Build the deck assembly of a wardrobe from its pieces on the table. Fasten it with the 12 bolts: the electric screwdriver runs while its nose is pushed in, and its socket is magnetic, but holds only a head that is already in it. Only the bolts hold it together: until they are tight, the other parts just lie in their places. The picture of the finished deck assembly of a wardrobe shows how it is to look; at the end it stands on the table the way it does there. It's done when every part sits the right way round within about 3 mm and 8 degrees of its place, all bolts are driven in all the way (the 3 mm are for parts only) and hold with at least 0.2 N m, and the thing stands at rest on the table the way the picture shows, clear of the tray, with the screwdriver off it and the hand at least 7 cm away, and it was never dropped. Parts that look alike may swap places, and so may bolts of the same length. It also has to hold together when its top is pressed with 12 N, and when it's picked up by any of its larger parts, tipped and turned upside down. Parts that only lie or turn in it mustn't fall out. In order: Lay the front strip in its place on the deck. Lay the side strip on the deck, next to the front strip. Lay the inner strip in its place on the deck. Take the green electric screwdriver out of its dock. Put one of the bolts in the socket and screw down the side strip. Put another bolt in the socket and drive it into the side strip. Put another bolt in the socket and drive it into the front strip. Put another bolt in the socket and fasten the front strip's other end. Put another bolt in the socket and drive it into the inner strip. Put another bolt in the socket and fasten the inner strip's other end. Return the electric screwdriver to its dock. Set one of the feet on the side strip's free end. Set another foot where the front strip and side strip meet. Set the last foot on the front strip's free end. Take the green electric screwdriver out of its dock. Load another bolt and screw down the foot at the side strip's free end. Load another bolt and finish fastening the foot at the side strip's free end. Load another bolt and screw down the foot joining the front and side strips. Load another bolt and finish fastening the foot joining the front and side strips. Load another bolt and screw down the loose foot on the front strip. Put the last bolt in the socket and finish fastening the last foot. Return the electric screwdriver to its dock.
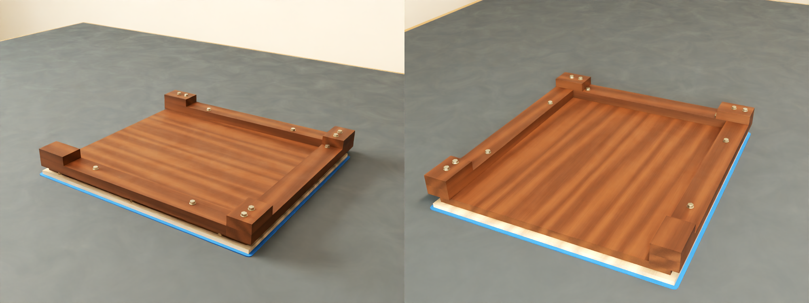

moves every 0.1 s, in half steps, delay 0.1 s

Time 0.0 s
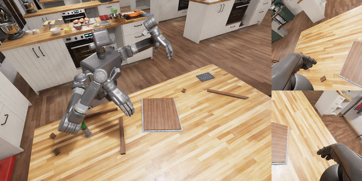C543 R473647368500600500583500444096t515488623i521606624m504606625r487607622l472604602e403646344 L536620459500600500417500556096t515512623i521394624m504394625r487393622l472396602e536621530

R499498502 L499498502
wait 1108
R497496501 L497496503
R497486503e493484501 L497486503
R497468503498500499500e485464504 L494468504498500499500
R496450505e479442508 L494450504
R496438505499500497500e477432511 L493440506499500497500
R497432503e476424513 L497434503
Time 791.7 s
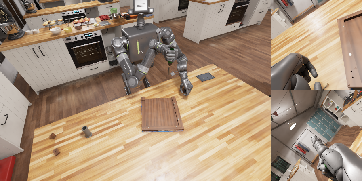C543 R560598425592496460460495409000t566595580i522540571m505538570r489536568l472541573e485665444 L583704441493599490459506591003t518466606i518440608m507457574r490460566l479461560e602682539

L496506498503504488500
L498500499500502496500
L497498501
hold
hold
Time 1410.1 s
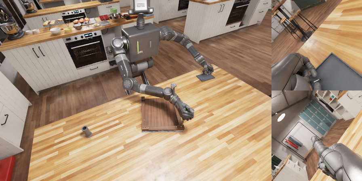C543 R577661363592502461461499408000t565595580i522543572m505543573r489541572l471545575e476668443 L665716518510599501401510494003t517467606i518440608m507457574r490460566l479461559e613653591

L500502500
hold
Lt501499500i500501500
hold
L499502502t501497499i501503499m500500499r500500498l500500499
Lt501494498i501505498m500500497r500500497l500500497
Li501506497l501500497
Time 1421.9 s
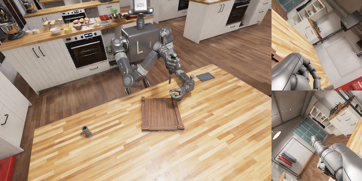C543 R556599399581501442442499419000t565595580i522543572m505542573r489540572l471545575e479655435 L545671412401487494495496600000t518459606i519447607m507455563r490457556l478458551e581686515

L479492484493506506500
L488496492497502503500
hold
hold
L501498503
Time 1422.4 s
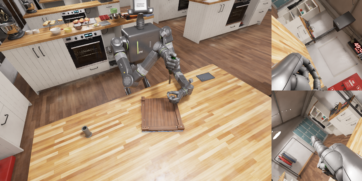C543 R555599399581501442442499419000t565595580i522543572m505542573r489540572l471545575e479655435 L540669407402481500499501600000t518459606i519447607m507455563r490457556l478458551e577684508

hold
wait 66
R499504502 L499496502498500499500
R499518502501496503500 L502494501495500497500
R499544502501492503500 L502492501493500497500
R498570504502488501500 L500496500491500496500
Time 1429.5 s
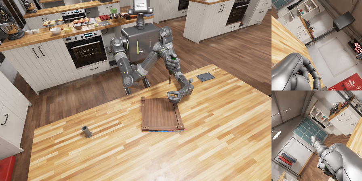C543 R556600399582502442442499418000t565595580i522543572m505542573r489540572l471545575e478656435 L541669407402482500499502600000t518459606i519447607m507455563r490457556l478458551e577684508

R497584503502486501500 L498498499491500496500
R497580503500488500500e443546518 L498498499491500496500
R497562503499492502500
R498544504
R498522504 L498498504
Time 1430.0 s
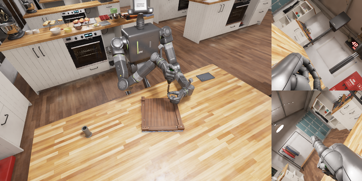C543 R556618399587502450450499413000t565595580i522543572m505542573r489540572l471545575e467667439 L541669407401485501499509600000t518459606i519447607m507455563r490457556l478458551e576683507

hold
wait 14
Lt500494497
hold
hold
hold
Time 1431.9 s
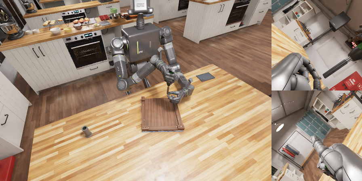C543 R556621399587502450450498413000t565595580i522543572m505542573r489540572l471545575e465669441 L541669407401485501499509600000t518459606i519447607m507455563r490457556l478458551e576683507

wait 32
R501498503
R505502503
hold
R503502503
hold
R499500502
R499500502
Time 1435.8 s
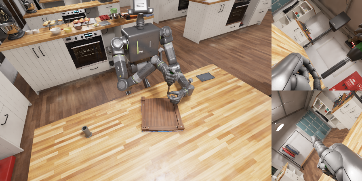C543 R556622399587502451451498413000t565595580i522543572m505542573r489540572l471545575e466669441 L541669407401485501499509600000t518459606i519447607m507455563r490457556l478458551e576683507

R499502502
R499502502
R499502502
R499502502
R499504502 L499496502
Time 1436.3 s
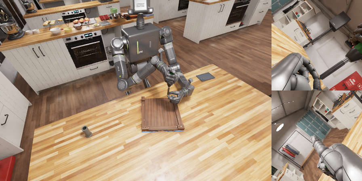C543 R556623399587502450450498413000t565595580i522543572m505542573r489540572l471545575e465670441 L541669407401485501499509600000t518459606i519447607m507455563r490457556l478458551e576683507

hold
Li501507496
hold
hold
hold
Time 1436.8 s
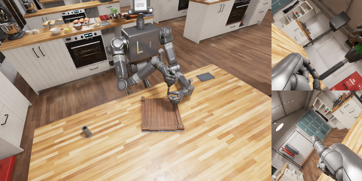C543 R557624399587503450450498413000t565595580i522543572m505542573r489540572l471545575e465670441 L541669407401485501499509600000t517459606i519447608m507455563r490457556l478458551e576683507

hold
hold
Re528544550
hold
hold
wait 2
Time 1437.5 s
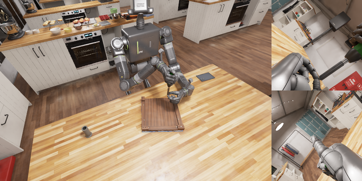C543 R557623399587503451451498413000t565595580i522543572m505542573r489540572l471545575e469675447 L541669407401485501499509600000t517460606i519447608m507455563r490457556l478458551e576683507

hold
hold
hold
hold
Lt502493496
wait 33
R498496504
R498492504
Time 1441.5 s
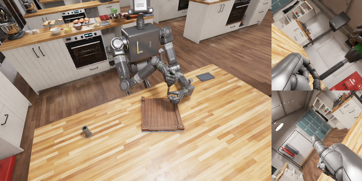C543 R557624399587503450451498413000t565595580i522543572m505542573r489540572l471545575e469675448 L541669407401485501499509600000t518460606i519447608m507455563r490457556l478458551e576683507

R499488502
R499486502
R499486502
hold
hold
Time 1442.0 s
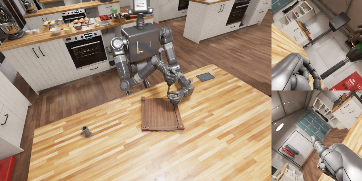C543 R557622399587503450450499413000t565595580i522543572m505542573r489540572l471545575e470674447 L541668407401485501499509600000t518460606i519447608m507455563r490457556l478458551e576683507

hold
hold
hold
Re510510516
hold
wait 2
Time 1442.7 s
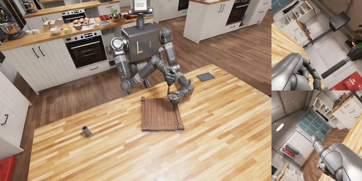C543 R557622399587502451451499413000t565595580i522543572m505542573r489540572l471545575e471676449 L541669407401485501499509600000t518460606i519447608m507455563r490457556l478458551e576683507

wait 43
R497500503
hold
R497502503
R499500502
R499502502
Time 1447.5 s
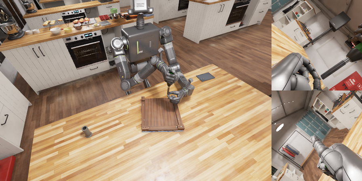C543 R556622399587502450450499413000t565595580i522543572m505542573r489540572l471545575e471676449 L541669407401485501499509600000t518460606i519447608m507455563r490457556l478458551e576683507

R499502502
hold
R499500502
R499500502
hold
R499500502
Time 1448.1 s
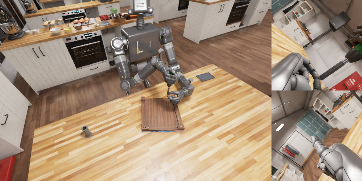C543 R556623399587502450451498413000t565595580i522543572m505542573r489540572l471545575e470676450 L541669407401485501499509600000t518460606i519447608m507455563r490457556l478458551e576683507

hold
hold
hold
hold
hold
Re514518526
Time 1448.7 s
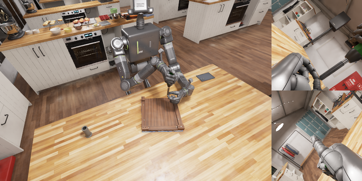C543 R556623399587503450450498413000t565595580i522543572m505542573r489540572l471545575e470676450 L541669407401485501499509600000t518460606i519447608m507455563r490457556l478458551e576683507

Lt502494497
hold
R498498504
hold
hold
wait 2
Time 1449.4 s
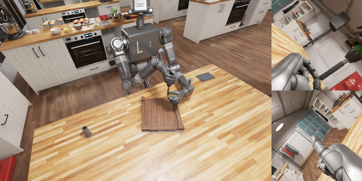C543 R556623399587503450451498413000t565595580i522543572m505542573r489540572l471545575e472679453 L541669407401485501499509600000t518460606i519447608m507455563r490457556l478458551e576683507

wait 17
Li501506495
hold
hold
hold
hold
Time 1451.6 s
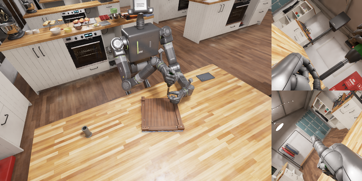C543 R556623399587503450451498413000t565595580i522543572m505542573r489540572l471545575e472678453 L541669407401485501499509600000t518460606i519447607m507455563r490457556l478458551e576683507

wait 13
Li501506496
R499496502
R499494502
R499484502
R499474502
R498452504
R497432503
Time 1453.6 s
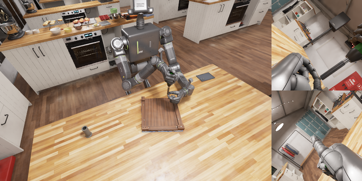C543 R556622399587503451451498413000t565595580i522543572m505542572r489540572l471545575e473678452 L541668407401485501499509600000t519460606i519447607m507455563r490457556l478458551e576683507

R497416503 L499500502
R499410502
R499420502
R499438502
R498464504
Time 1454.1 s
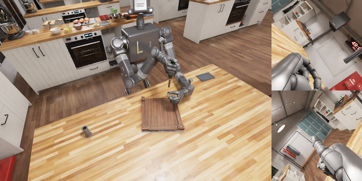C543 R556604399587502451451499413000t565595580i522543572m505542572r489540572l471545575e482668446 L541669407401485501499509600000t519459606i519447607m507455563r490457556l478458551e576683507

hold
hold
hold
R499496502
Re512508512
hold
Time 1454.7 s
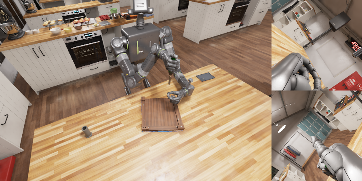C543 R556600399587502450450499413000t565595580i522543572m505542572r489540572l471545575e484665445 L541669407401485501499509600000t519459606i519447607m507455563r490457556l478458551e576683507

hold
R497496501500500500500
hold
Lt500493496
hold
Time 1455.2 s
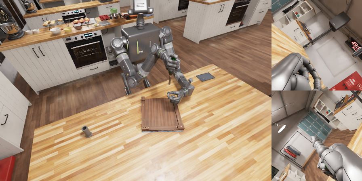C543 R556600399587502451451499413000t565595580i522543572m505542572r489540572l471545575e485666446 L541669407401485501499509600000t519459606i519447607m507455563r490457556l478458551e576683507

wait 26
Lt499493496
hold
hold
hold
hold
hold
hold
hold
hold
R498502504
R498516504
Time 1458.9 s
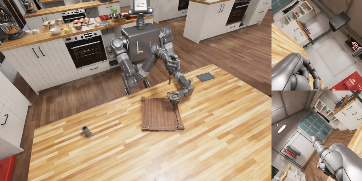C543 R556600399587502451451499413000t565595580i522543572m505542572r489540572l471545575e485666446 L541669407401485501499509600000t518459606i519447607m507455563r490457556l478458551e576683507

R497536503
R496560500
R497576501
R497578503
R497564503500502500500
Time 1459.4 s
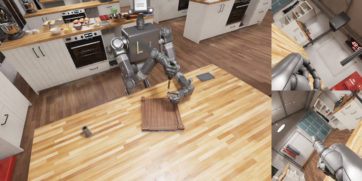C543 R556610399587502451451499413000t565595580i522543572m505542572r489540572l471545575e480673450 L541669407401485501499509600000t518459606i519447607m507455563r490457556l478458551e576683507

R498542504
R501524503
R499508502
hold
hold
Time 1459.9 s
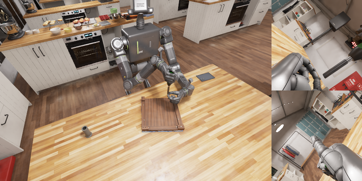C543 R556621399587502450450499413000t565595580i522543572m505542572r489540572l471545575e475679455 L541669407401485501499509600000t518459606i519447607m507455563r490457556l478458551e576683507

hold
Re506504507
hold
hold
hold
hold
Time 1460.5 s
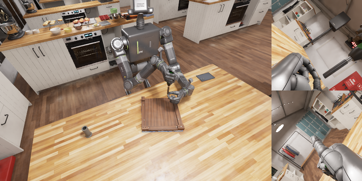C543 R556621399587502450450499413000t565595580i522543572m505542572r489540572l471545575e476680456 L541669407401485501499509600000t518459606i519447607m507455563r490457556l478458551e576683507

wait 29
Li501506497
hold
hold
hold
hold
hold
hold
hold
hold
hold
hold
R499498502
R500502500
R500506500
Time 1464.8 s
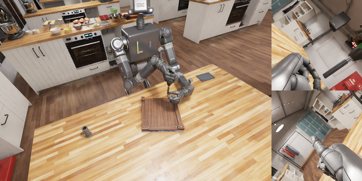C543 R556621399587502450450499413000t565595580i522543572m505542572r489540572l471545575e476680456 L541669407401485501499509600000t518459606i519447608m507455563r490457556l478458551e576683507

hold
R499502502
R499500502
R499502502
hold
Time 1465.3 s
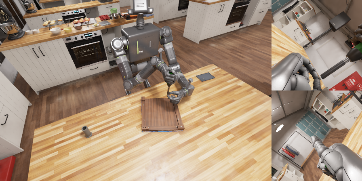C543 R556622399587502450450499413000t565595580i522543572m505542572r489540572l471545575e475680457 L541669407401485501499509600000t518459606i519447608m507455563r490457556l478458551e576683507

R499502502
hold
R497502503
R497500503
hold
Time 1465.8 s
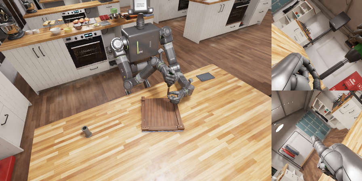C543 R556623399587502450450499413000t565595580i522543572m505542572r489540572l471545575e475681457 L541669407401485501499509600000t518459606i519447608m507455563r490457556l478458551e576683507

R499500502 L499496502
Li501506496
hold
R499496502
R499496502
Lt501493496
